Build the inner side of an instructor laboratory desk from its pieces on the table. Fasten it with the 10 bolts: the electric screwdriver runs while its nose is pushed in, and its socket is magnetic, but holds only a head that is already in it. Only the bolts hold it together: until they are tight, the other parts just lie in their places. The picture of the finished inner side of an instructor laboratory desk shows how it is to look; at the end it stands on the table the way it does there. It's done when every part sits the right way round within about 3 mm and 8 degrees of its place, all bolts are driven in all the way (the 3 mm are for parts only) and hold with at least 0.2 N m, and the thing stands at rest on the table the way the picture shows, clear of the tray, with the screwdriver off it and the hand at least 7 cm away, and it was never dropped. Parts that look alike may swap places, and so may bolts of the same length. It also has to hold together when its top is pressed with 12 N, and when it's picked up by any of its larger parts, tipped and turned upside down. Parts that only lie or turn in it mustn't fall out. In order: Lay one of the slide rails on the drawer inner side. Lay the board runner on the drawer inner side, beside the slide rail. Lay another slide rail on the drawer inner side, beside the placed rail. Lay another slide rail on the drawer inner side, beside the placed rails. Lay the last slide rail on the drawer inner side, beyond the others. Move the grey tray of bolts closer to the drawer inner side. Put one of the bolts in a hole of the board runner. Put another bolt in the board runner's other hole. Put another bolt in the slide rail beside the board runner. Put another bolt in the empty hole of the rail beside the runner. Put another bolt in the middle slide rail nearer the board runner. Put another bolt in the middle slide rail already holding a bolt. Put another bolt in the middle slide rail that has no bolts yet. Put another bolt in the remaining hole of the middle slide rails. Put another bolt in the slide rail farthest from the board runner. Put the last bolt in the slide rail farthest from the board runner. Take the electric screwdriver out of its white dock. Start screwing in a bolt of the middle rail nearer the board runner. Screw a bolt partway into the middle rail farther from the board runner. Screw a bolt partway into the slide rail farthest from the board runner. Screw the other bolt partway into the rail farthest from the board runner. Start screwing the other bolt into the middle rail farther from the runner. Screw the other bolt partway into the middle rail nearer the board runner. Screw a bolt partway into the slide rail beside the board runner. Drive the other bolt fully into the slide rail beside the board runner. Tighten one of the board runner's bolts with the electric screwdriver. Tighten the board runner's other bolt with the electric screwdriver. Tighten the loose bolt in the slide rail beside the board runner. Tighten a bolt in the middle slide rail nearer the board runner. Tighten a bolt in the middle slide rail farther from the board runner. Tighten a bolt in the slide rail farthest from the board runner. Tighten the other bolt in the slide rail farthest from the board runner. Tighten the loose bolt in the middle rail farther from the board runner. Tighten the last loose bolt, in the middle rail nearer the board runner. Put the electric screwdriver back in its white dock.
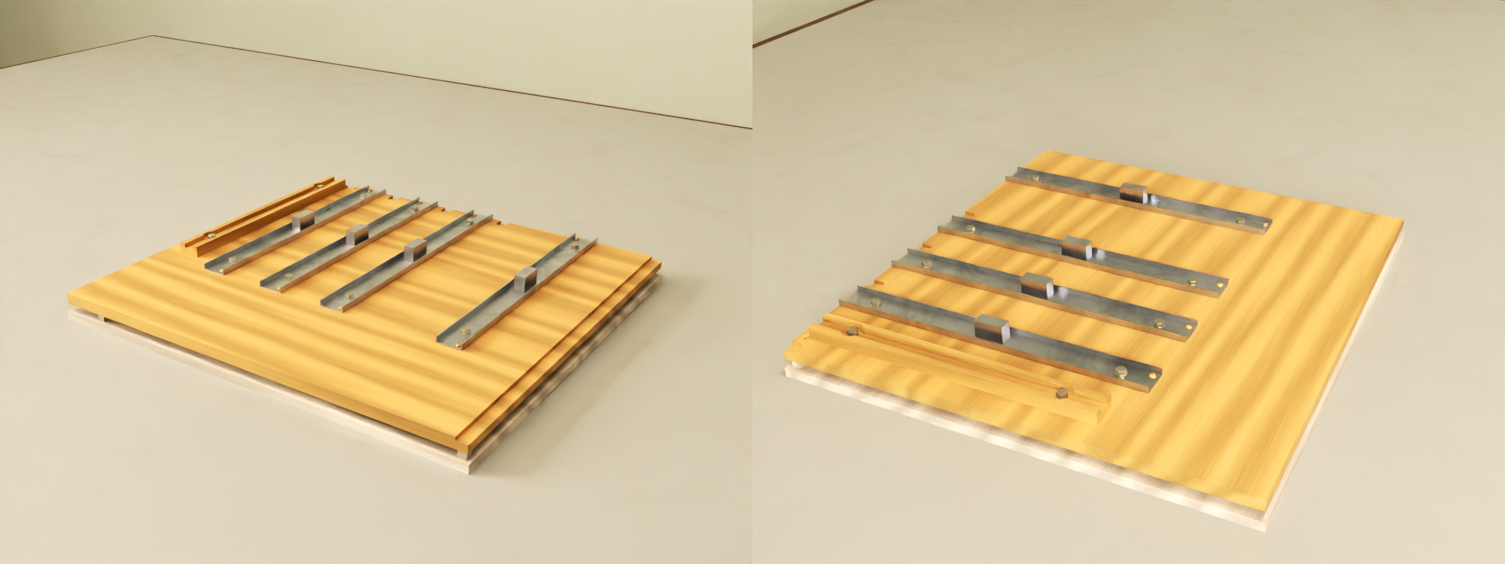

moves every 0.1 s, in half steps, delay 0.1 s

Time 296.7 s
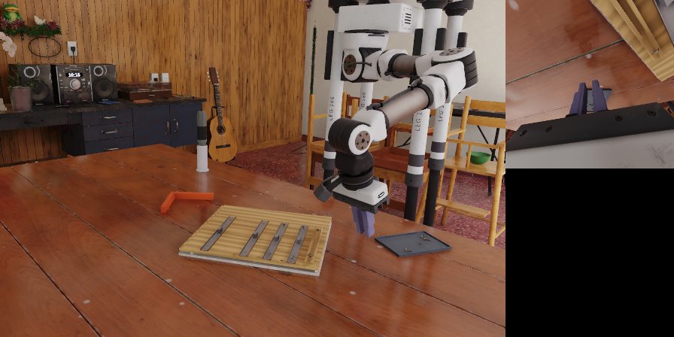C516 R569595461531591527434500575011e617509497

R595492524536448471500
R593494524538448475500
R590498523538450477500
R582504524538452481500
R568516521534458487500e498548501
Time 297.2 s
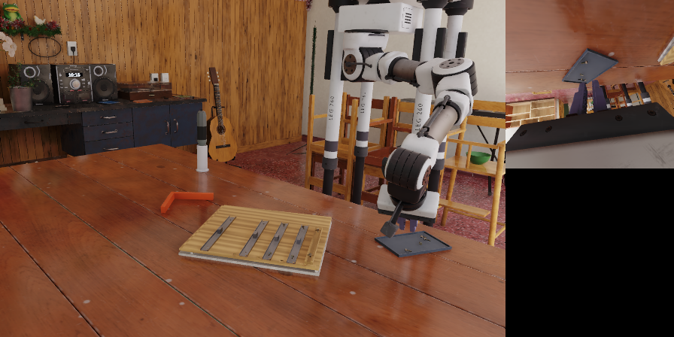C516 R592594467527568568407500537011e618518498

R555528515529468491500e488540496
R533534509517482494500
R513532501507492497500
R503522501
hold
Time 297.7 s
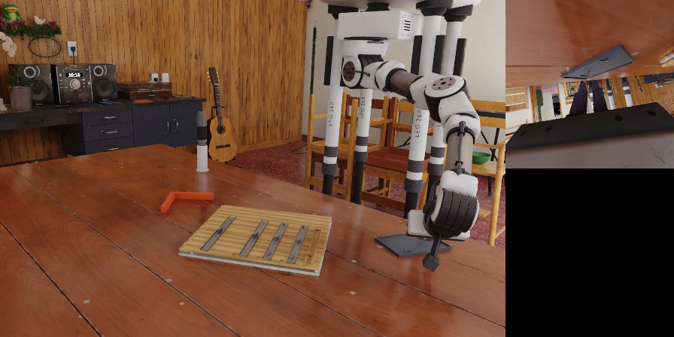C516 R600601469517557580402500521011e615527498

hold
hold
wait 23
R501504508
R504508522500502500500
R507510534
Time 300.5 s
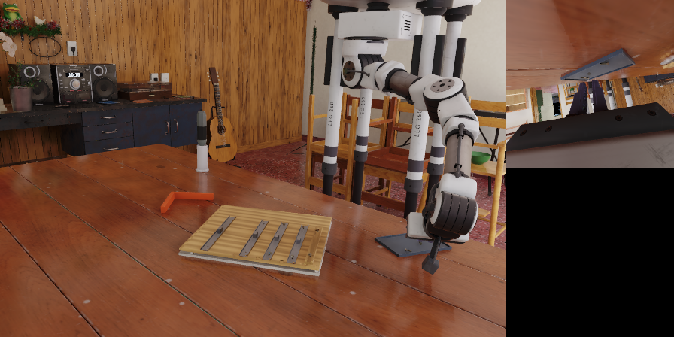C516 R600602470518557580402500522011e617526499

R508512538e535486512
R507516534
R506520528500502500500
R503520520
R502518510
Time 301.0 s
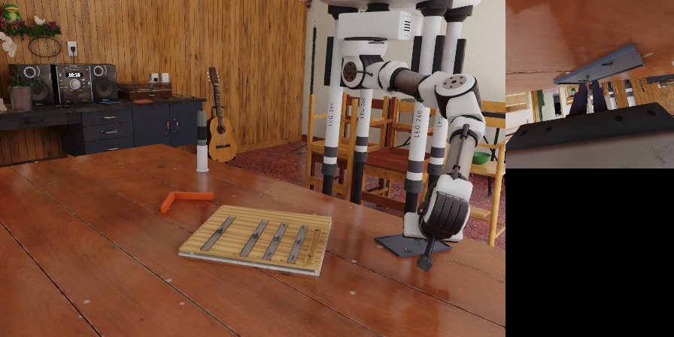C516 R602606478519557580403500524011e624525501

R501512504
R500506500
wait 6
R500502500
hold
hold
hold
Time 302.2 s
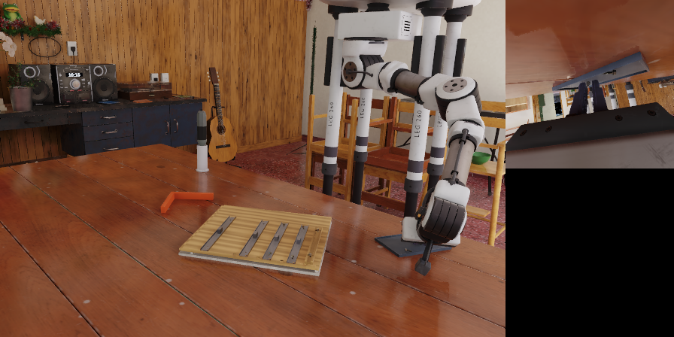C516 R602608479519557580403500524011e624526501

hold
hold
hold
R500502500500500500497
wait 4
R500502500498500501497
hold
hold
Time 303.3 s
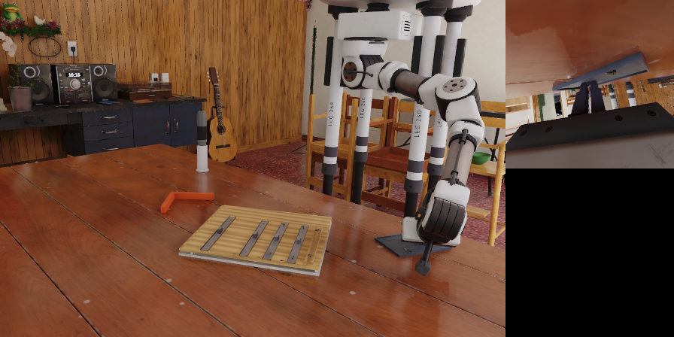C516 R602608479519557580403500524006e624526501

hold
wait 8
R500494500
R500474500
R494450500496504501500
R475434503488514502500e519434504
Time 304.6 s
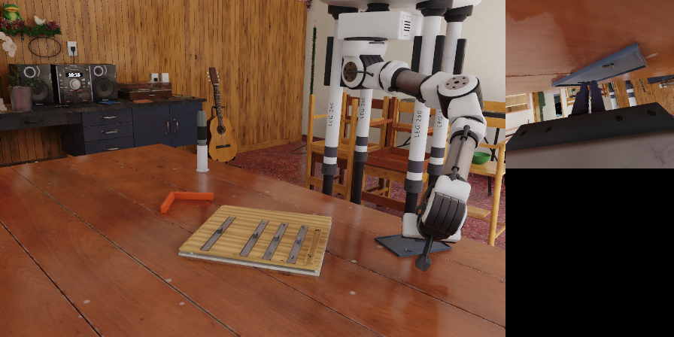C516 R602603479520558579403500525006e626523502

R451438506479526506500
R427458511468540512500
R413480512462548519500
R402498514462552523500e490454497
R400504513463552527500
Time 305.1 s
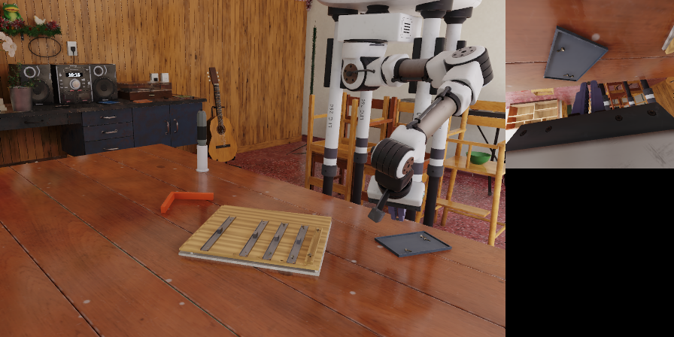C516 R583594482534580549418500557006e627506502

R397506511466552530500
R395508512470552533500e490488497
R393504511471552537500
R392502514475552540500
R391502516480552542500e499512496
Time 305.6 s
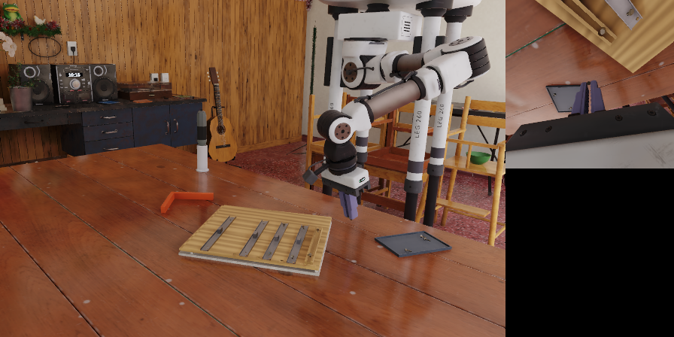C516 R556595486520597510454500589006e624503501

R389502519484552542500
R388502519487550544500
R388502521492550546500e499544498
R390502521496550546500
R396502520499548543500
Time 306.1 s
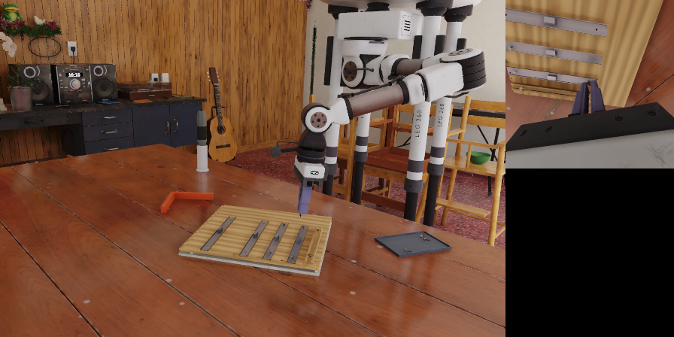C516 R527595492482598500499500600006e623512500

R409506520502544538500e490556497
R427514517503534531500
R455526511503522520500
R476530505502512512500
R492518501
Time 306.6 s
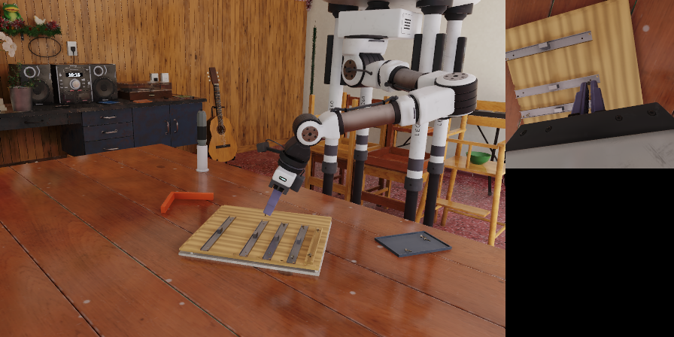C516 R510599496461592510526500596006e620525500

hold
R502500499
hold
hold
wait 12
R500508500
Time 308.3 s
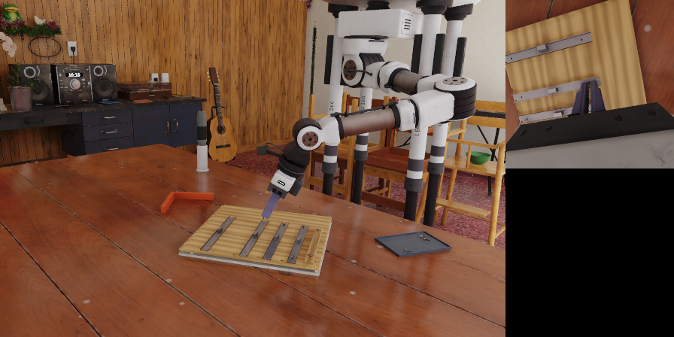C516 R510600496461591510527500596006e621525500

R500514500
R500514500
R500510500
R500506500
R500504500
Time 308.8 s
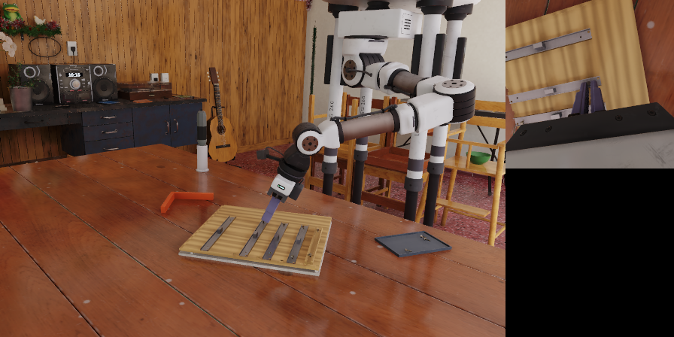C516 R510603496461591510527500596006e620527500

R500504500
R500504500
R500504500
R500504500
R500504500
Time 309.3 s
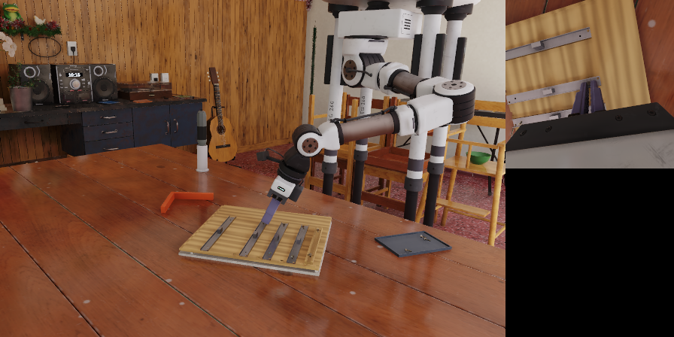C516 R510604496461591511527500596006e620528500

hold
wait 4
R500500500500500500505
hold
hold
hold
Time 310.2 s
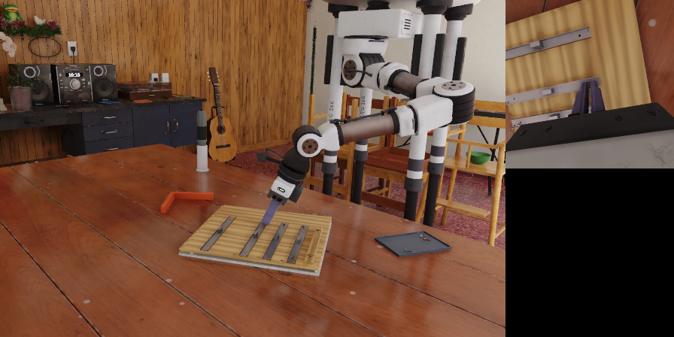C516 R510604496461591511527500596011e620528500

hold
hold
hold
hold
hold
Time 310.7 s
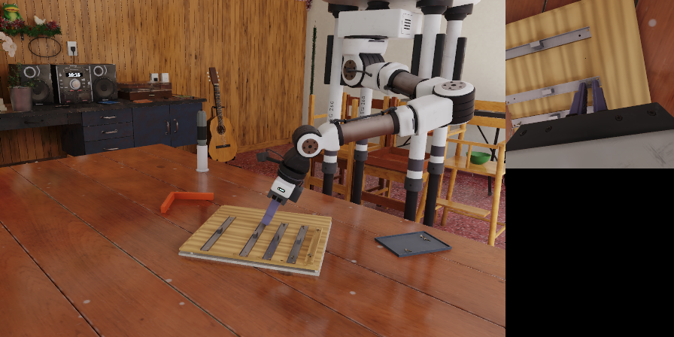C516 R510604496461591511527500596011e620528500

hold
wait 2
R502492499
R504474499499500498500
R519460493498500488500
R552460484494500472500e496432491
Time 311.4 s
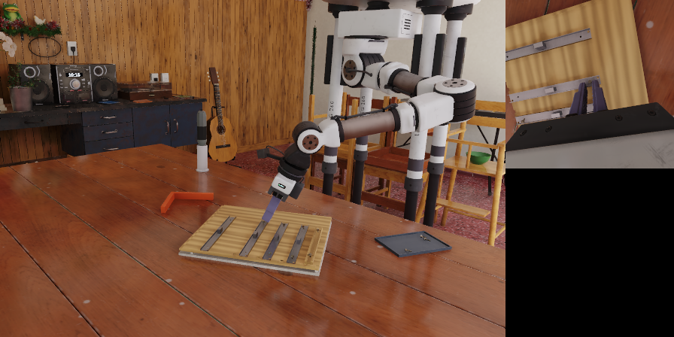C516 R511601496462592510527500596011e621527500

R580470474490500457500
R599484468486500447500
R607494467487500443500e473422491
R611498466486498441500
R610498464486498441500
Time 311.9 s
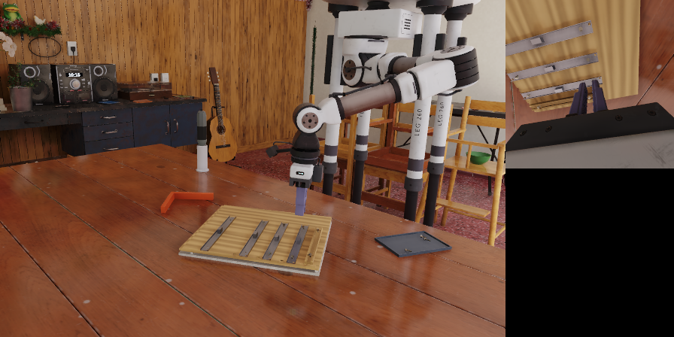C516 R537595487507600498526500597011e616504498

R609496465486500441500e456452491
R608496463485500439500
R608494463485500439500
R607496466486500441500e454482492
R603496467487500443500
